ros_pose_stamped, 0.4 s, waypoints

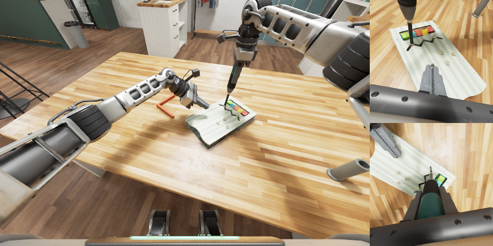R 600 -205 197, 0 0 -100, 99 -17 0, 34. L 539 -94 94, -4 -79 -61, -100 8 -3, 2. Base. Head 0 50. Camera 116 0 477, 64 0 -76, 0 -100 0
right_pose: {position: {x: 0.6001, y: -0.2051, z: 0.1967}, orientation: {x: -0.766, y: -0.643, z: -0.003, w: 0.001}}
right_gripper: {position: 0.0340}
left_pose: {position: {x: 0.5392, y: -0.0936, z: 0.0942}, orientation: {x: 0.605, y: -0.664, z: 0.308, w: 0.314}}
left_gripper: {position: 0.0018}
base: {forward: 0.0000, left: 0.0000, turn_left: 0.000}
head: {pan: 0.000, tilt: 0.872}

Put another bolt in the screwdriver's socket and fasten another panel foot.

right_pose: {position: {x: 0.6001, y: -0.2054, z: 0.1904}, orientation: {x: -0.765, y: -0.644, z: -0.001, w: 0.002}}
right_gripper: {position: 0.0004}
left_pose: {position: {x: 0.5442, y: -0.1301, z: 0.0622}, orientation: {x: 0.628, y: -0.626, z: 0.325, w: 0.329}}
left_gripper: {position: 0.0000}
base: {forward: 0.0000, left: -0.0001, turn_left: 0.000}
head: {pan: 0.001, tilt: 0.870}
